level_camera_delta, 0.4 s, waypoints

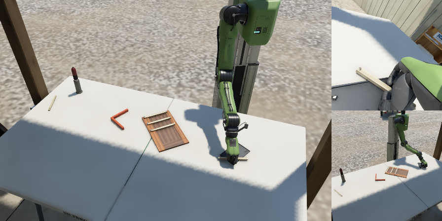R 354 1194 982, 0 100 0, -4 0 -100, 7, tips 17 31 106, 18 63 108, 6 44 74, -10 40 66. Base. Camera 1197, -1 65 76, 100 1 0

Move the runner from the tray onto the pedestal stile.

R500502499500500500499t500502500i500498500m500500500r500500500 B500500500
